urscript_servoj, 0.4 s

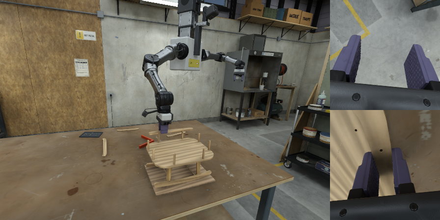R joints 8 73 -37 57 90 -59 -83, 311 -732 202, -3 1 -100, -84 54 3, 21. L joints 116 84 -131 120 103 -55 132, 402 376 439, 13 -42 -90, -96 -27 -1, 60. Torso joints 573. Base. Camera 790 -1352 519, -59 77 -25, 79 61 3
servoj([0.1454, 1.2734, -0.6462, 0.9992, 1.5721, -1.0343, -1.4559]) # right
rq_move(198) # right
servoj([2.0226, 1.4668, -2.2903, 2.0875, 1.8040, -0.9666, 2.3119]) # left
rq_move(93) # left
set_torso([0.573])
set_base([0.000, 0.000, 0.0000])

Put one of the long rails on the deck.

servoj([0.1500, 1.2659, -0.6457, 0.9836, 1.5711, -1.0345, -1.4670]) # right
rq_move(211) # right
set_base([0.000, 0.000, 0.0001])
